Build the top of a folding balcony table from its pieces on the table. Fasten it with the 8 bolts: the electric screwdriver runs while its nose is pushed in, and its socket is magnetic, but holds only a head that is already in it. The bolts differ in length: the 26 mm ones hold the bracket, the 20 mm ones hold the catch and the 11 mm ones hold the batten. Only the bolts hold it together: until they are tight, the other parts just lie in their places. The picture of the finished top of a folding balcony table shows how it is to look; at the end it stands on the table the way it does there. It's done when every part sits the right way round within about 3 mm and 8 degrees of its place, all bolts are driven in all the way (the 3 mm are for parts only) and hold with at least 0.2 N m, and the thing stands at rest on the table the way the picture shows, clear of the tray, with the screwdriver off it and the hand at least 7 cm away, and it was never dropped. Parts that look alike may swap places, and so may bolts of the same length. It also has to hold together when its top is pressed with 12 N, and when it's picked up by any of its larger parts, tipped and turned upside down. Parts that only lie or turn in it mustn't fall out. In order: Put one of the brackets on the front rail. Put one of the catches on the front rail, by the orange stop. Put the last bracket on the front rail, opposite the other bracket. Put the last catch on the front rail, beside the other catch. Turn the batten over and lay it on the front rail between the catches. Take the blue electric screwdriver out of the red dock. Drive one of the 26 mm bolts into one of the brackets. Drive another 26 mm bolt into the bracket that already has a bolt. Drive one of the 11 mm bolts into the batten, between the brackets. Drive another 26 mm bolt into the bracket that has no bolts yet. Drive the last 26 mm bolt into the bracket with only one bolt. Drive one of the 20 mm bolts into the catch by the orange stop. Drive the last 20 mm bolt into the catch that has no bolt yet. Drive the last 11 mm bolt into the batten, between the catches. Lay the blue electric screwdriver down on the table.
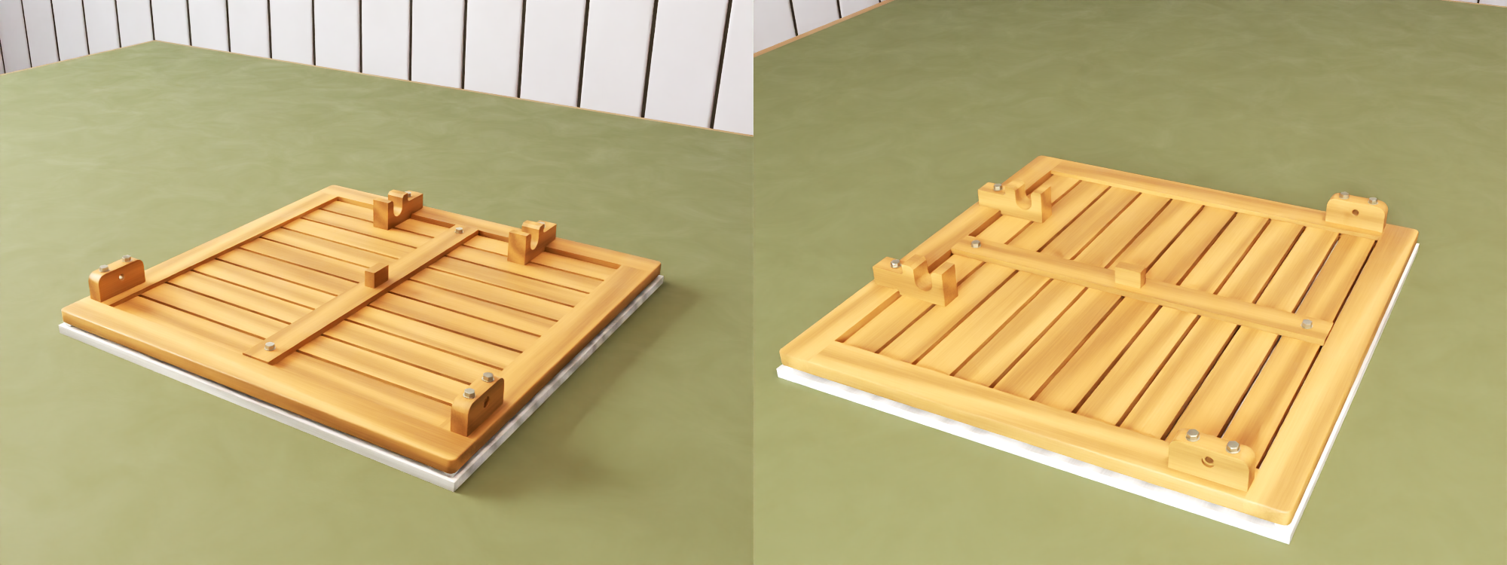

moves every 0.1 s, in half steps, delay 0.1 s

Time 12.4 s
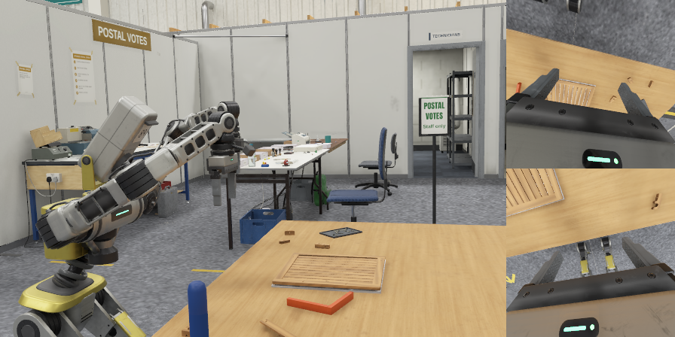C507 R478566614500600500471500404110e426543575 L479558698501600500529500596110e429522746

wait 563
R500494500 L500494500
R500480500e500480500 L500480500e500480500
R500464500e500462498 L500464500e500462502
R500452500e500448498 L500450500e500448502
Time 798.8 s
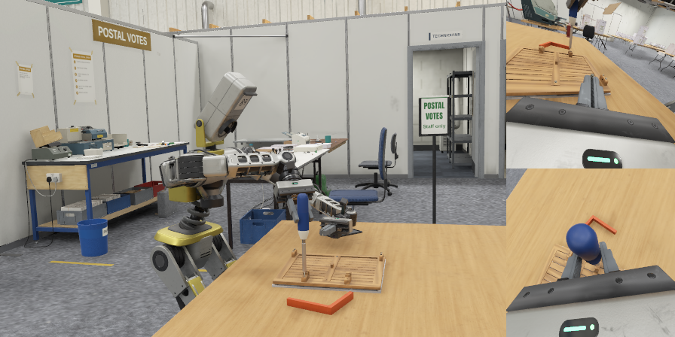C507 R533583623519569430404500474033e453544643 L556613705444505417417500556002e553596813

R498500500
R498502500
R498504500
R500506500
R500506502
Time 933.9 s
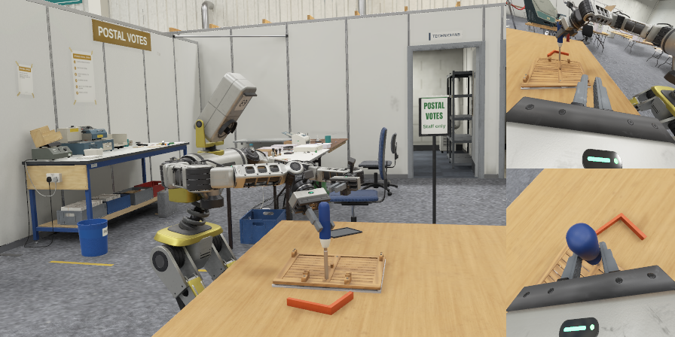C507 R549590624537567436413501451033e458553644 L572582745444509418418501557012e552576842

hold
hold
hold
hold
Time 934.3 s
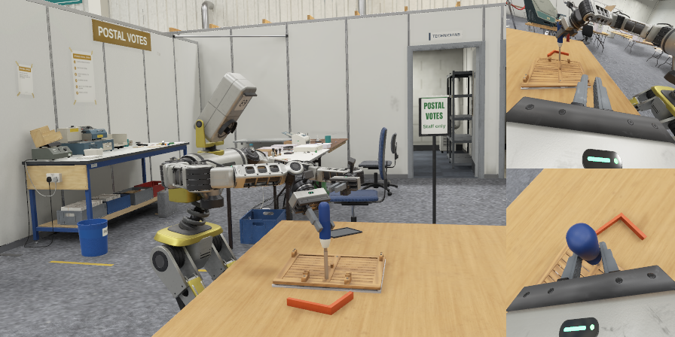C507 R549590624537567436413501451033e458553644 L572582745444509418418501557012e552576842

hold
R498512500
hold
hold
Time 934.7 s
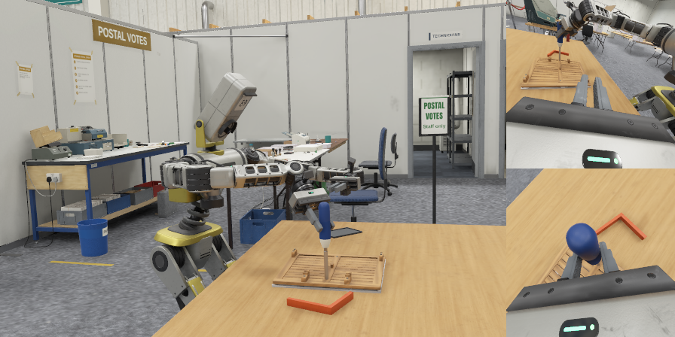C507 R549590624537567436413501451033e458553644 L572582745444509418418501557012e552576842

hold
R500512500
hold
hold
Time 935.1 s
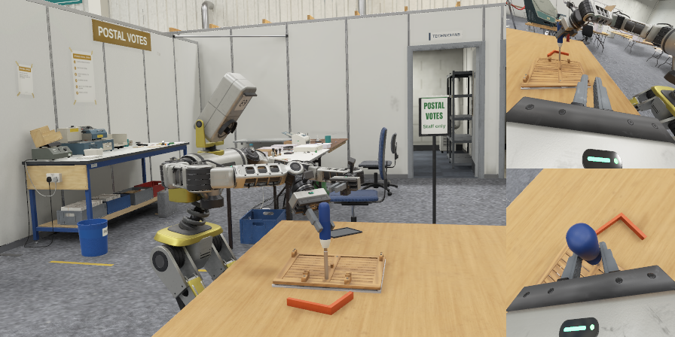C507 R549590624537567436413501451033e458553644 L572582745444509418418501557012e552576842

hold
hold
hold
hold
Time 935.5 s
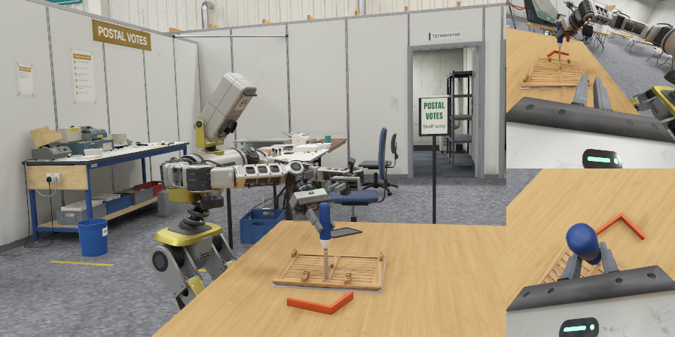C507 R549590624537567436413501451033e458553644 L572582745444509418418501557012e552576842

hold
hold
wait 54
R498510500
R500506500
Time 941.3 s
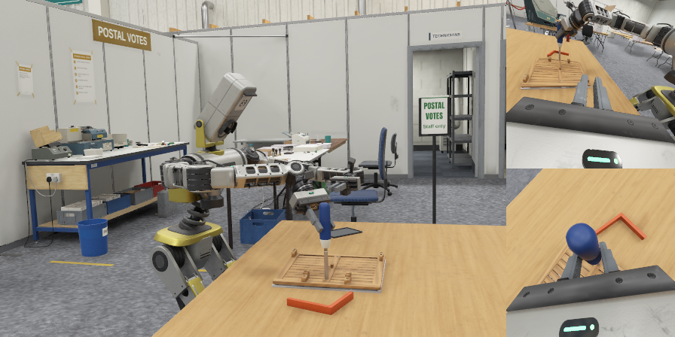C507 R549590624537567436413501451033e459553644 L572582745444509418418501557012e552576842

R500504500
R501504504497500504500
R504502511491500504500
R508500522484500507500
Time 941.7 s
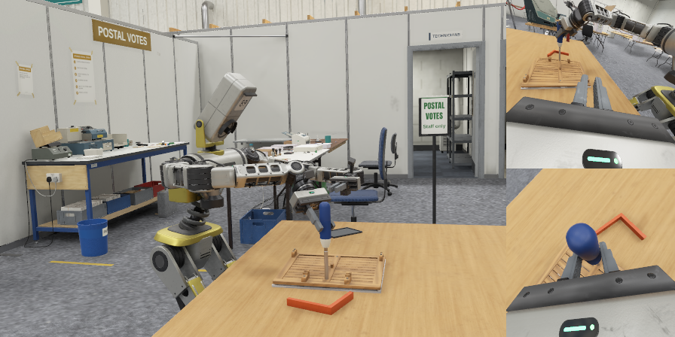C507 R549590624536567435413500451033e459552645 L572582745444509418418501557012e552576842

R513500529478500510500
R515502536473500511500
R517504536471500511500
R516504534474500509500
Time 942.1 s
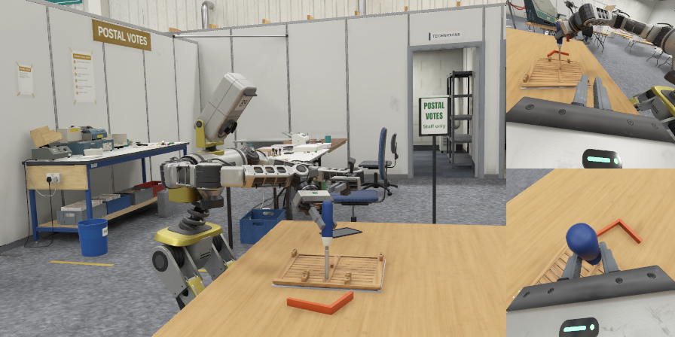C507 R552590630532559426413487452033e466552648 L572582745444509418418501557012e552576842

R511502529478498508500
R506498522485498503500
R504494513491500502500
R503490507496500501500
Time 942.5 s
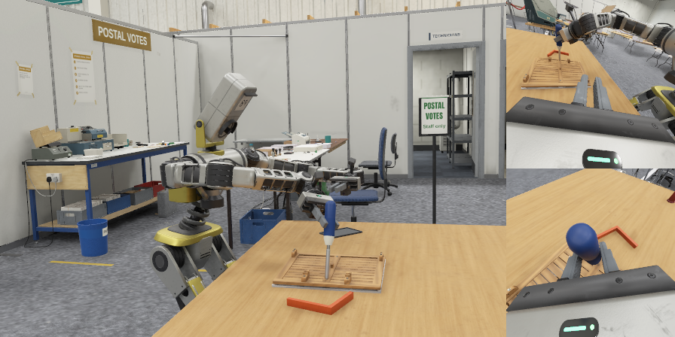C507 R554591636529548417415474455033e473552653 L572582745444509418418501557012e552576842

R502488502
R501480506502500500500
R500474510504500501500
R500474520512500502500
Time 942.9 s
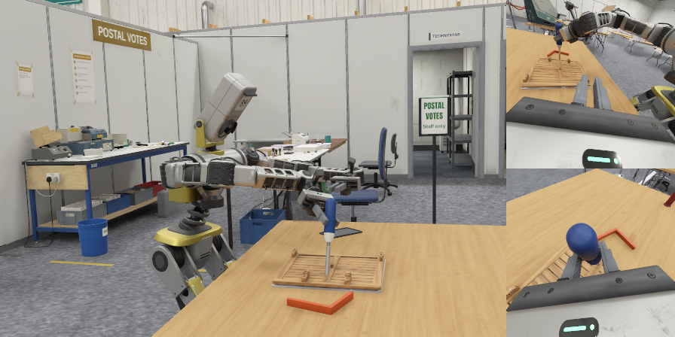C507 R554588637529547417415473455033e474551654 L572582745444509418418501557012e552576842

R500478531519502506500
R500484541527504509500
R498490551533504510500
R495496556537504511500
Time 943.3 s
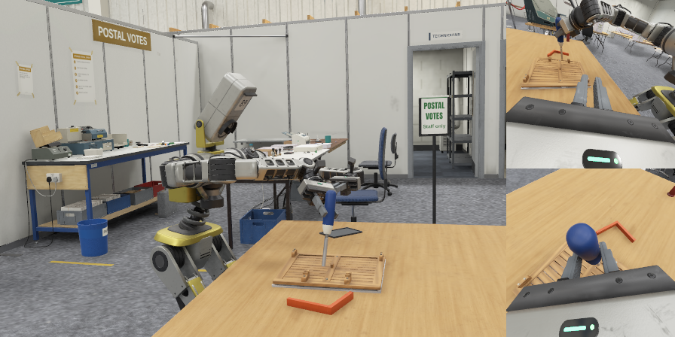C507 R554584644524562425415476453033e476547656 L572582745444509418418501557012e552576842

R497500558537504511500
R496504560537504511500
R496508562537504511500
R493512566537506511500
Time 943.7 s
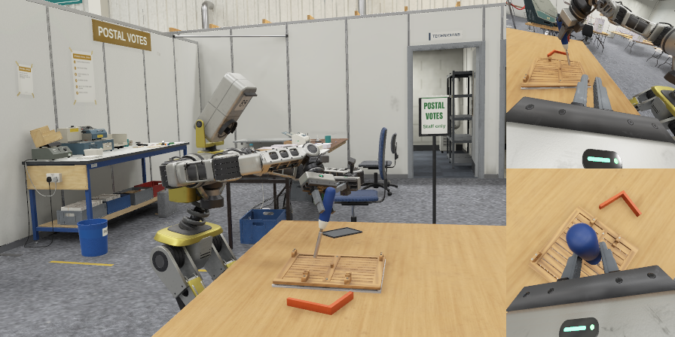C507 R554584655518580442416482450033e478547658 L572582745444509418418501557012e552576842

R492516572537506511500e517502518
R491518576537506511500 Le502494502
R493518576537508511500e517502518
R495522578537508511500e517498518
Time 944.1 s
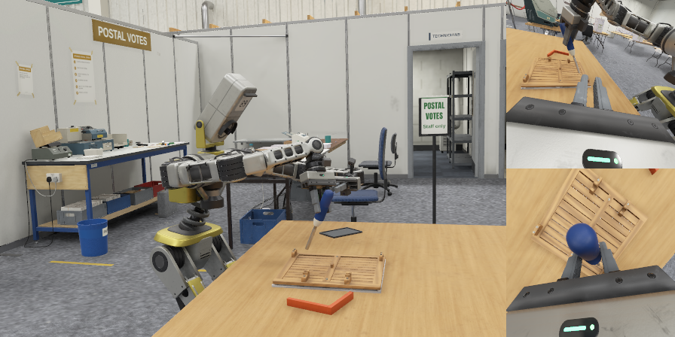C507 R552588672507595469414490450033e483548663 L572582745444509418418501557012e552575842

R496524581537508511500
R496528585537508511500
R494528584537510509500
R492528584535510509500
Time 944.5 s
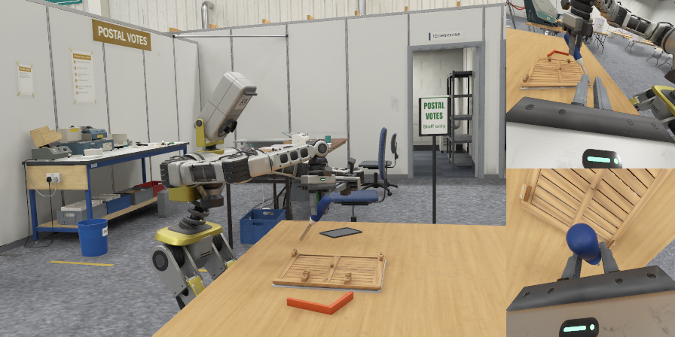C507 R551593687499600492412495453033e486550666 L572582745444509418418501557012e552574842

R490530582537510511500
R494534582537510511500
R496536583537512511500
R498540581537512511500
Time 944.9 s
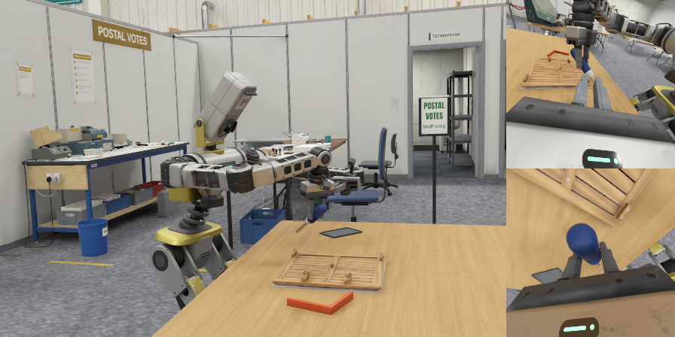C507 R550601707491597522408500460033e489561670 L572582745444509418418501557012e552574842

R501544578535512511500
R502546576535514511500
R500546575535514511500
R501544569533512510500
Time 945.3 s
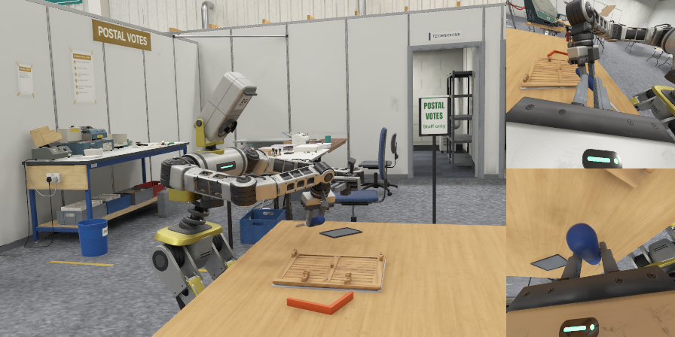C507 R550610722487589544405502468033e490569673 L572582745444509418418501557012e552574842

R502544564531510510500
R503542547523508507500
R502540531515506505500
R501536515
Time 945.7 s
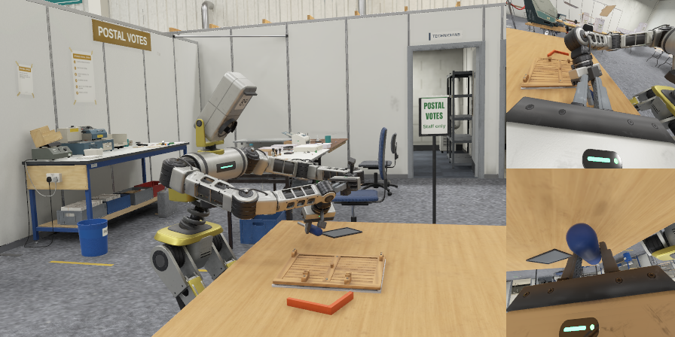C507 R550619735485576563403501476033e490580678 L572582745444509418418501557012e552574842

R499532506
R498524502
R500514500
R500504500502500500500
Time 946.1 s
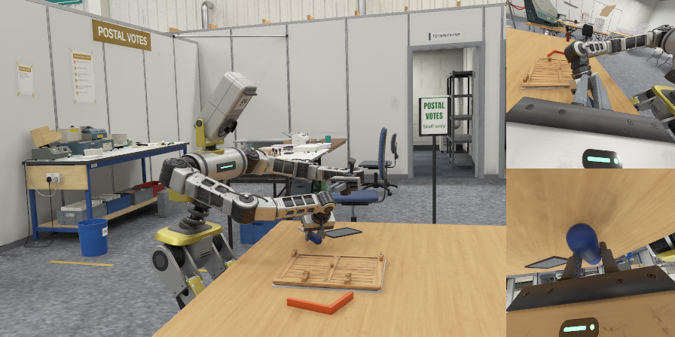C507 R550627737485574565403500477033e489584681 L572582745444509418418501557012e552574842

R500500500
hold
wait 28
R498500500
R500502500
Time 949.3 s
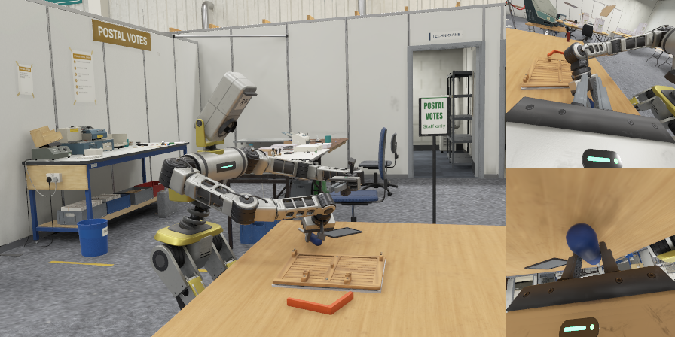C507 R550627737485574566403500477033e489584681 L572582745444509418418501557012e552574842

R500506498
R502508498
R502508500
R502508500
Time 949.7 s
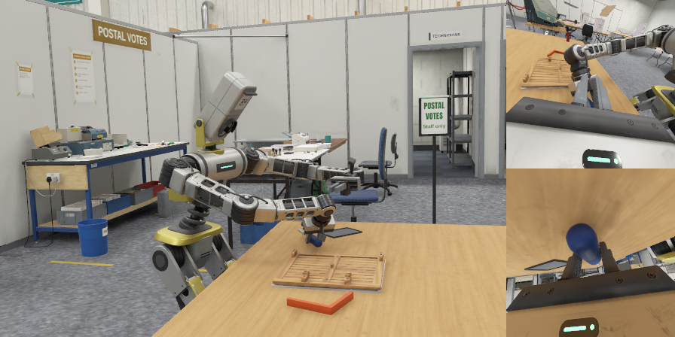C507 R550629737485574566403500477033e489585681 L572582745444509418418501557012e552574842

R500508500
hold
hold
hold
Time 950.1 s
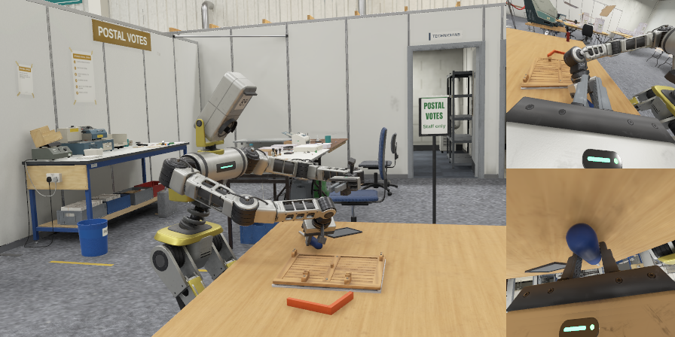C507 R550631737485574566403500477033e490585682 L572582745444509418418501557012e552574842

R500498500502502500500
hold
hold
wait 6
R500500500500500500523
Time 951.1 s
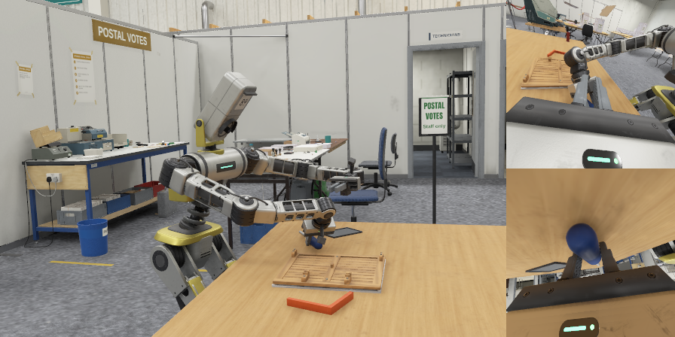C507 R550631737485574566402500478033e489586682 L572582745444509418418501557012e552574842

hold
hold
hold
hold
R499498496
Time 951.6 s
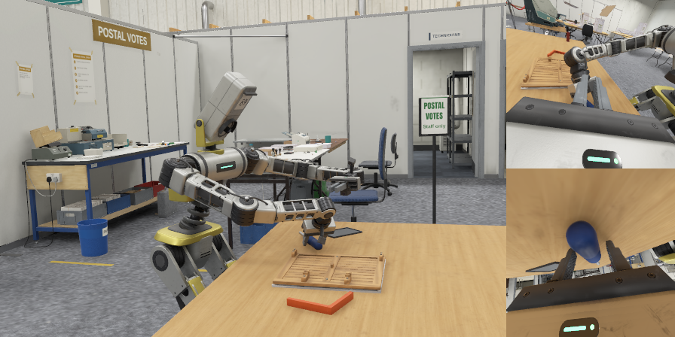C507 R550630737485574566402500478056e489586682 L572582745444509418418501557012e552574842

R500492492
R505480483
R509470475
R505460464498500498500
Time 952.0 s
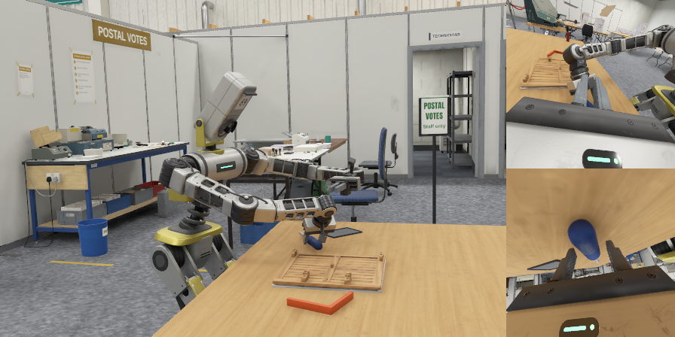C507 R551628735485573566402500478056e489585681 L572582745444509418418501557012e552574842

R498450459498498498500
R490436457496496497500
R482424458494492497500
R474416454491490494500
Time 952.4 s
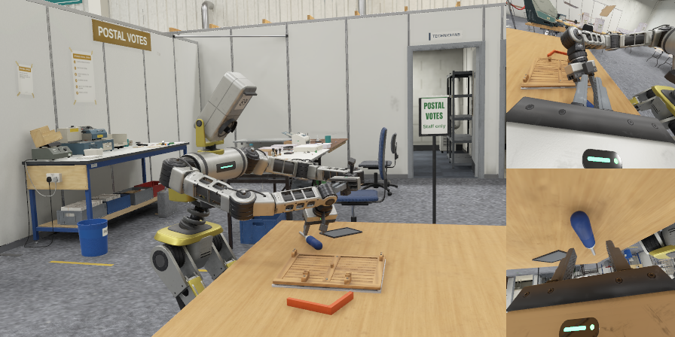C507 R549614725485576564403502475056e488577673 L572582745444509418418501557012e552574842

R469412451491488494500
R466410453491488494500
R466408457489488494500
R464412456489488494500
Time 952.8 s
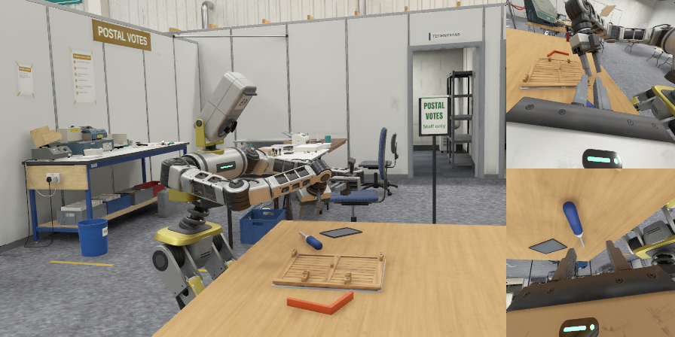C507 R543597716484580558405504468056e485570666 L572582745444509418418501557012e552574842

R464418452489488494500e479444470
R461424448489486494500e472428464 Le500508500
R456426443487486493500e463420462
R451432437487484491500e452422464 Le500506500
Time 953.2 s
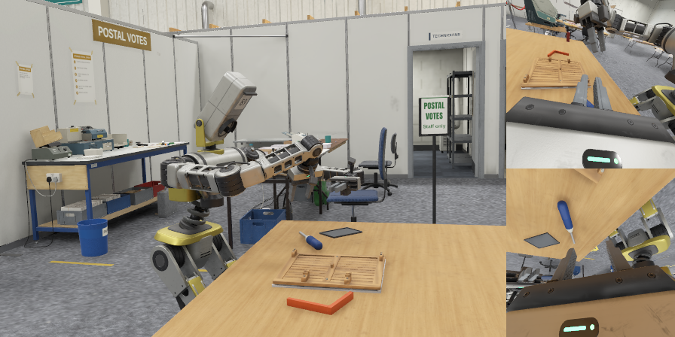C507 R534578704484586548410506458056e478553657 L572582745444509418418500557012e552575842

R448436435485482491500e445418467
R444444432485482491500e438422474
R444442432483482491500e433420479
R441452427483482491500e430438480
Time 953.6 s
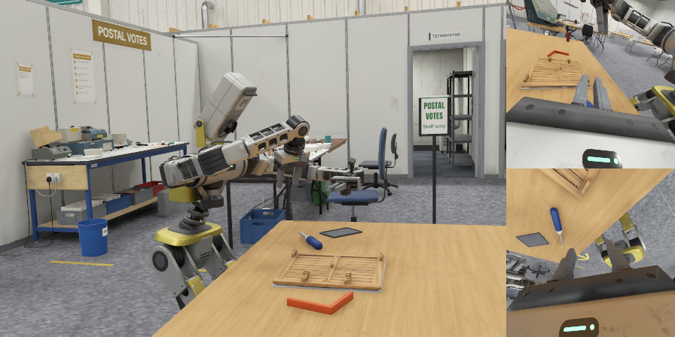C507 R524567692485591537415508447056e469540652 L572582745444509418418501557012e552575842

R443460426484482489500e428444482
R440474421482480488500e422456483
R436480420482480488500e417464486
R438492421482480488500
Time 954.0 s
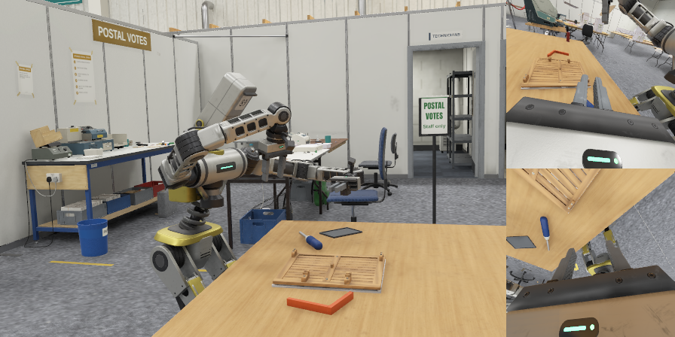C507 R511559675489597524424507435056e453528648 L572582745444509418418501557012e552575842

R442502421482480488500e424498483
R444520422482480490500e423502487
R446536424482480490500
R450542431483482491500
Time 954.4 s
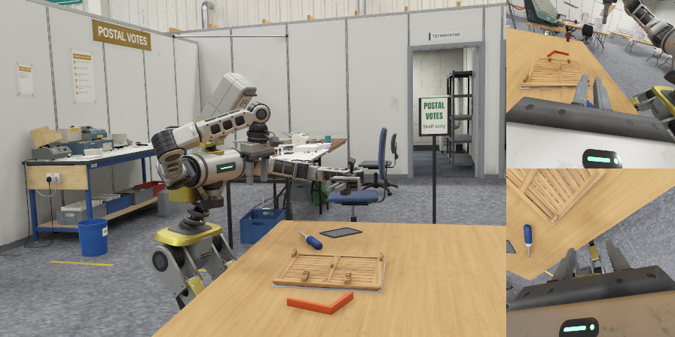C507 R499561659495599510435504424056e435527644 L572582745444509418418501557012e552575842

R457534441487486491500
R467522459491490494500
R482514476494494497500
R494508489496498499500
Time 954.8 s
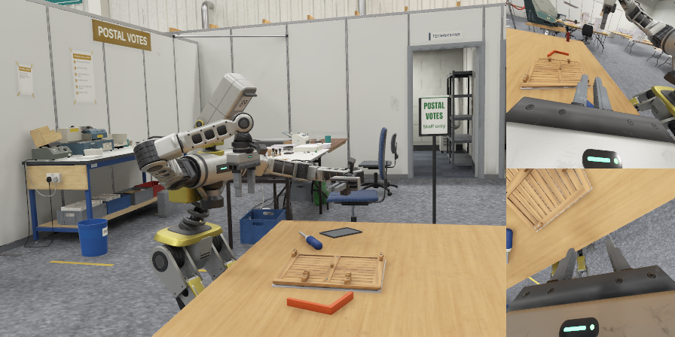C507 R490567648500600501443501418056e422534642 L572582745444509418418501557012e552575842

R499502496
hold
hold
hold
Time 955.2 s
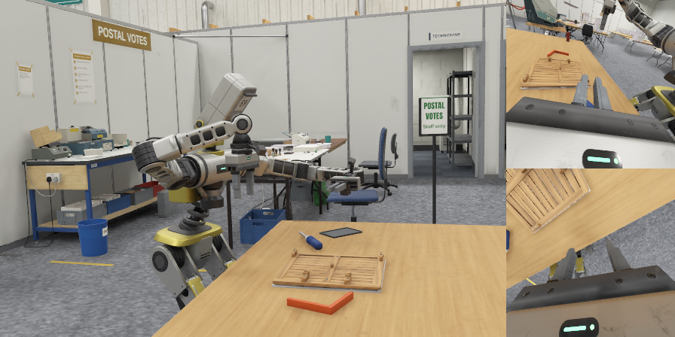C507 R490568647500600500443500418056e421535641 L572582745444509418418501557012e552575842

hold
hold
hold
hold
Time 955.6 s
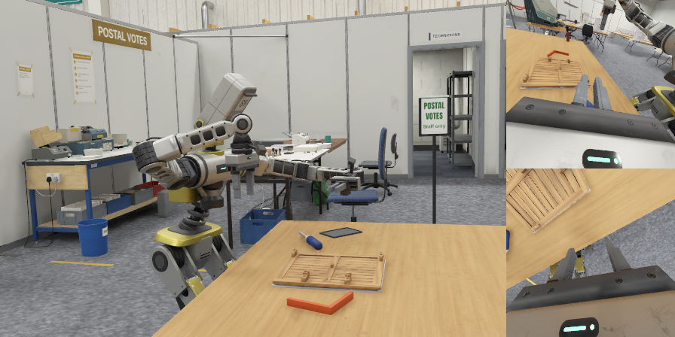C507 R490568647500600500443500418056e421535641 L572582745444509418418501557012e552575842

done
